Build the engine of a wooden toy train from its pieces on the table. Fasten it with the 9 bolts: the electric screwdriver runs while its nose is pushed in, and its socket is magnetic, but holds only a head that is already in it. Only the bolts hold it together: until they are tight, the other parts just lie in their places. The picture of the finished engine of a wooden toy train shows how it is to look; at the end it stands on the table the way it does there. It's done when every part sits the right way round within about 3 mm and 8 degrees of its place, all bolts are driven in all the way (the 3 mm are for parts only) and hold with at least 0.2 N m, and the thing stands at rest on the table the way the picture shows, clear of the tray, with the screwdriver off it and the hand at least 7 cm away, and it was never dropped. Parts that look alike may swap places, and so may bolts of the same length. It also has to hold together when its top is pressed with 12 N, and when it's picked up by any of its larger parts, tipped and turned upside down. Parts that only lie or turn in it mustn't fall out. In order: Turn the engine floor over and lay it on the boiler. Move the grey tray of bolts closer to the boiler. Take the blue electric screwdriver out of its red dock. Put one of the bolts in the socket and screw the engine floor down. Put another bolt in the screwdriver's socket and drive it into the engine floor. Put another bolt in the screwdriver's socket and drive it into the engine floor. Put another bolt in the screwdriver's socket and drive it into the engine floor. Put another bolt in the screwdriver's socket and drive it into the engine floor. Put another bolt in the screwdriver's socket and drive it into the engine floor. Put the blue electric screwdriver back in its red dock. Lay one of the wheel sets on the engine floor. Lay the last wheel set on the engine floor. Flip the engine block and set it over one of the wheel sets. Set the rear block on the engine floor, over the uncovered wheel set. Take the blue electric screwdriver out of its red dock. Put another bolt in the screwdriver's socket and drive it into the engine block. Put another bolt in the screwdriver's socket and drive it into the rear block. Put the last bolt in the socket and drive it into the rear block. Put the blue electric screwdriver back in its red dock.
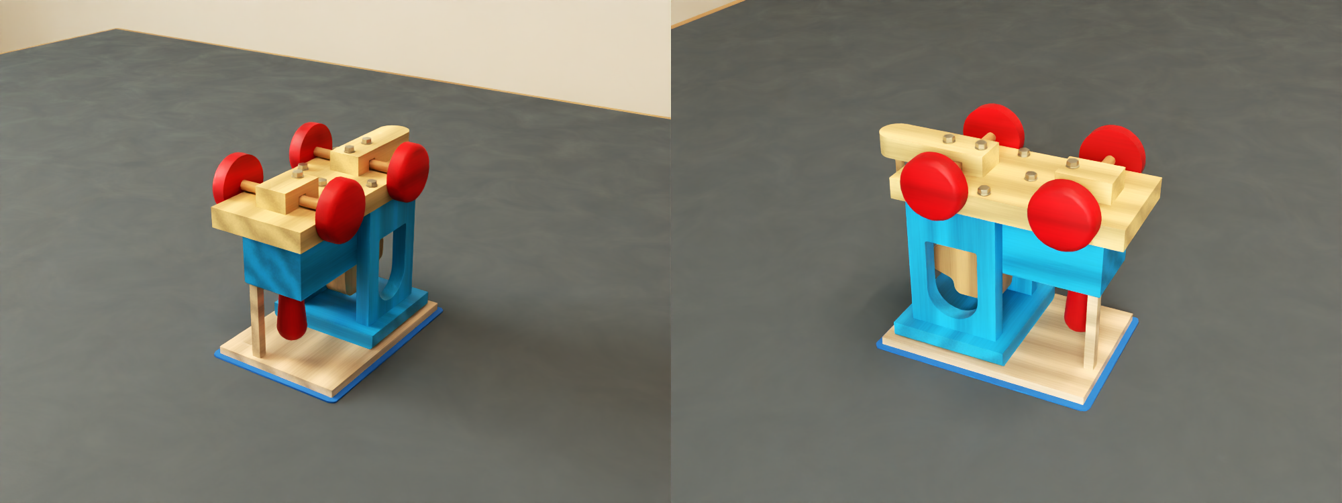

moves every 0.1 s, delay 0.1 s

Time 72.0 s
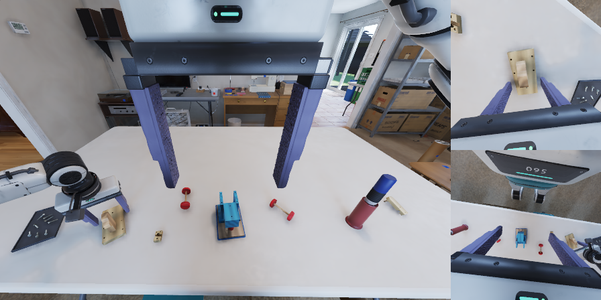C533 R500536285500600501400500500128e567503288 L401621329486597522416500445079e368545253

L499504500
hold
hold
L500500500500500500460
L500500500500500500460
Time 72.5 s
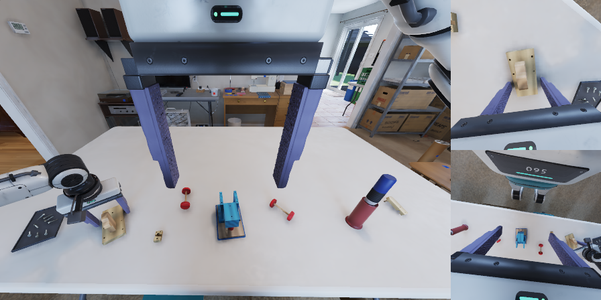C533 R500536285500600501400500500128e567503288 L401622329486596522416500445079e368545253

L500500500500500500460
L500500500500500500460
L500500500500500500490
L500500500500500500490
L500500500500500500490
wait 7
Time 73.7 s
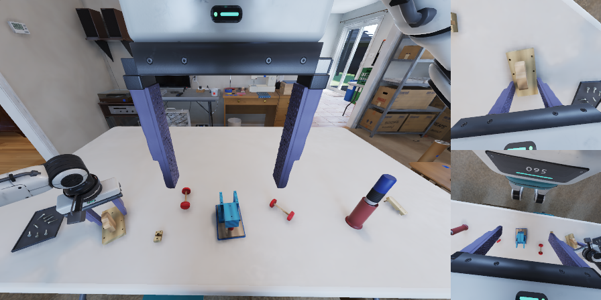C533 R500536285500600501400500500128e567503288 L401622329486597522416500445059e368545253

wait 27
R500500501500501501500 L500498500
R501500504500503503500e510498498 L501496500
R501500510499508509500e524496494 L503490500
R501500516499513515460e537497491 L506484500500499499500
R502499522498517519460e544507492 L516480499500497495500
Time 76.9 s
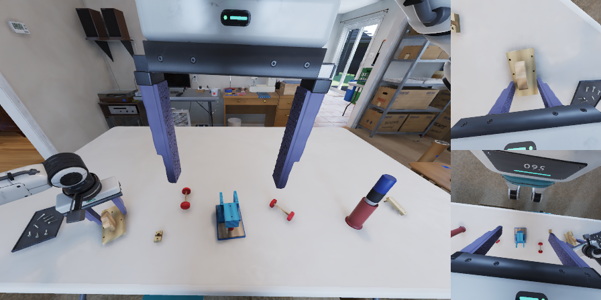C533 R500537288491600500401491509128e576502286 L402619329486597522416501445059e368544253

R502497526496520523460 L527477497500495490500e500492501
R502497529493521525500 L537476495498492484500
R502498530491521526466 L544474494497489478500
R502500528490520526500 L548474494496488475500
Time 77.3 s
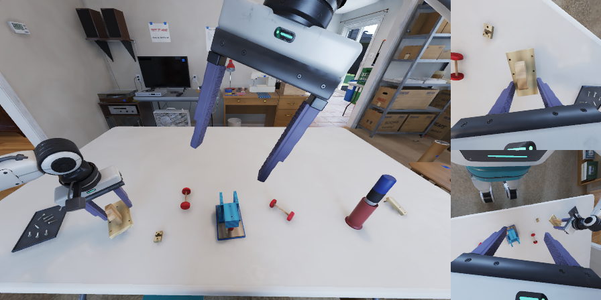C533 R501536300457590501417461539088e596513284 L415610327502598520424515437059e368542254

R502502524488519525500 L550473493495488474500
R500508519486517525500 L551473493494488474500
R498515514485515526500 L550474493492488474500
R498520510483514526500e532543478 L550474494490488474500e501499502
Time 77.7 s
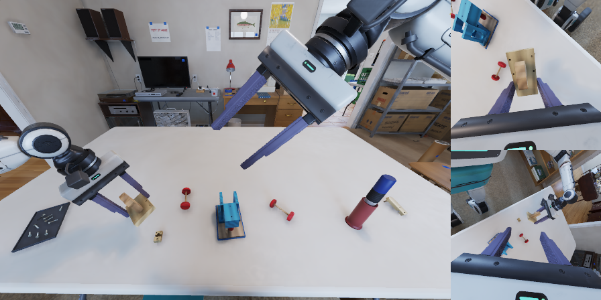C533 R501538309426568502451445568079e612532278 L437598324535592516447534423059e368542254

R498522507482513526500 L550473494489489474500
R498523506481510525500 L549472494488490475500
R499523505479508526500 L548472494486491475500
R500522506479506526500 L547471495485492475500
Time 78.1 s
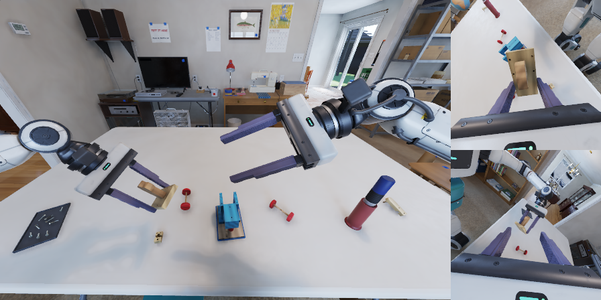C533 R500549312406535502485455588079e621552268 L459586321565575509474534410059e369544256

R500522506479504525500 L546471494485493476500
R498520507480503523500 L543472494485495478500e505506510
R496518507482501521500e490543492 L538475495485496480500
R491512505487500515500 L529479497488497484500
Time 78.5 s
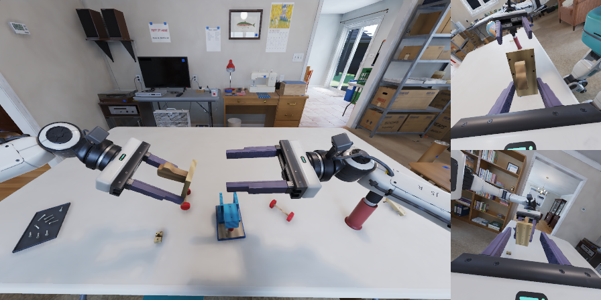C533 R500557315400500502502483598079e620570262 L478572319587550502492517402059e372546261

R486506502493500508500 L518486498492498489500
R486502500497500504500 L509493498496499494500
R489500500 L503497500
R493500500
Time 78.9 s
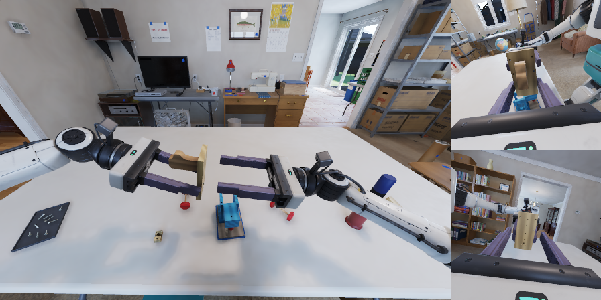C533 R495559316401487503504493600079e615576263 L486567318593538499496507400059e373548262

L500499500
hold
R500499500
hold
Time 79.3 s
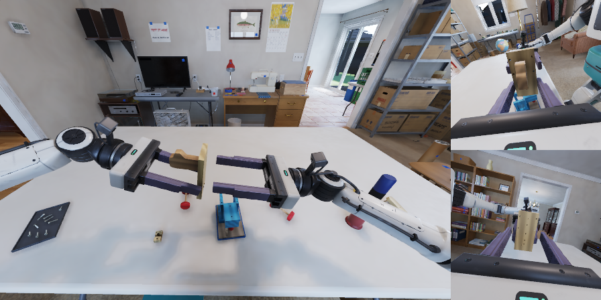C533 R493559316401488503504493600079e615576264 L486567318593538499496507400059e373548262

hold
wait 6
R499500500
R497500500
R493499500
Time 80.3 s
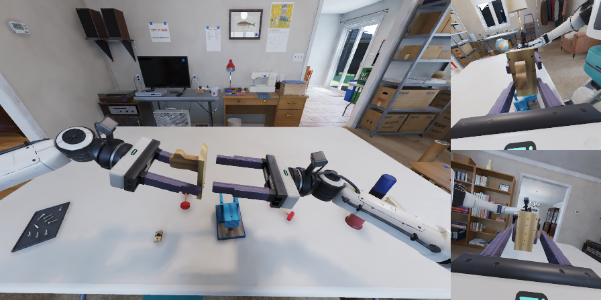C533 R493559316401488503504493600079e615576264 L486567318593538499496507400059e373548262

R490499501
R488499501
R488499501
R489499501
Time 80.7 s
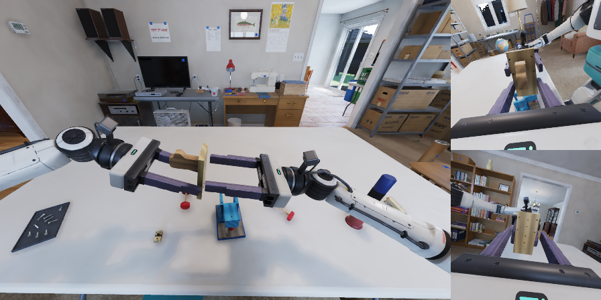C533 R488558317401488503504493600079e612577267 L486567318593538499496507400059e373548262

R491499501
R495499500
hold
R500500500
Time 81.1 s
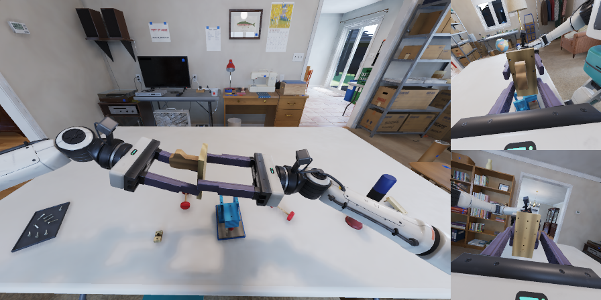C533 R485558317401488503504493600079e610577269 L486567318593538499496507400059e373548262

R500500500500500500460
R500500500500500500460
R500500500500500500460
hold
R500500500500500500460
R500500501500500500490 L500500499
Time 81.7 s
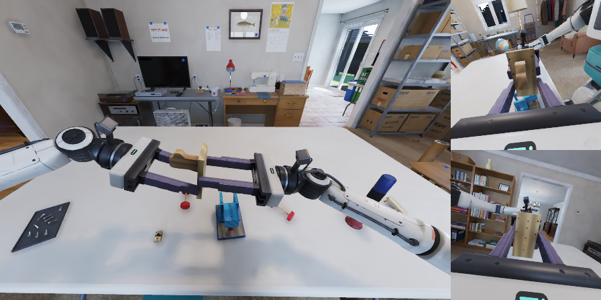C533 R485558317401488503504493600060e610577269 L486567318593538499496507400059e373548262

R500500501500500500490
R500500501500500500490
hold
hold
L500500499
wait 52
L500500499500501500514
hold
hold
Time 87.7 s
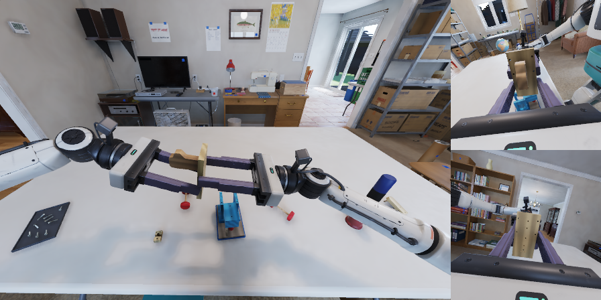C533 R485558317401488503503493600060e610577269 L486567318593538500497507400059e373548262

hold
hold
hold
hold
L498499500
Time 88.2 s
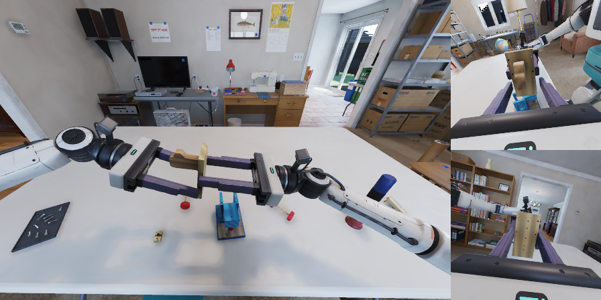C533 R485558317401488503504493600060e610577269 L486567318593538499496507400073e373548262

L495498500
L489495500
L483492500
L477490500
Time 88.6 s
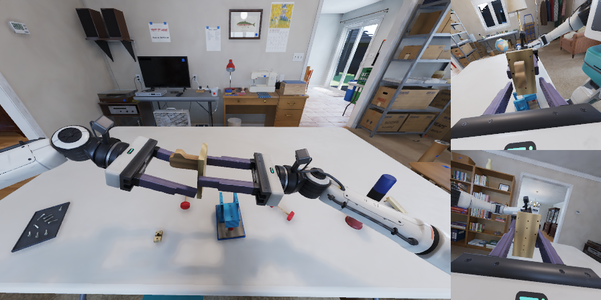C533 R485558317401488503503493600060e610577269 L482566318593538499496507400073e371547260

L473489501
L471489501
L470489501
L469490501501500501500
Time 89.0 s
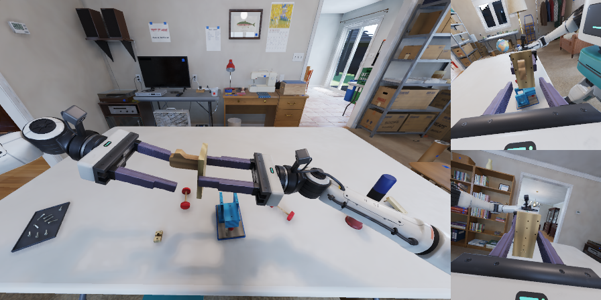C533 R485558317401488503503493600060e610577269 L470561318593538499496507400073e368546254

L468494501502501502500
R501500501 L464502501504502505500
R502501502 L460510501506504509500
R503502502499500500500 L456517501509505512500
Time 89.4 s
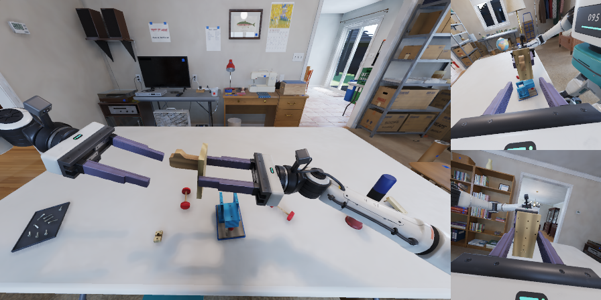C533 R486558317401488503503493600060e610577269 L455560318590543499494512401073e366544250

R503502503498500499500 L454522502510506514540
R503503503495500495500 L452524504510507515540e499495498
R503505503491500490500 L452525505510508515540
R503507503485500484500 L453525503510508515540
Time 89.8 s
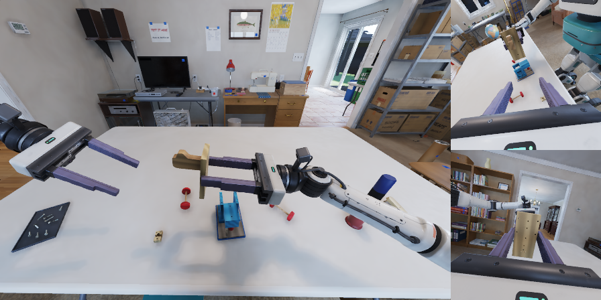C533 R487560319400493503503499600060e613572270 L434570320580560499481524405073e366544248

R503508503480501479500 L454526502510509516535
R504508503478502476500 L454525502509509516500
R505509503478504475500 L454525503508509515500
R507509504478507474500 L452525503508510515500
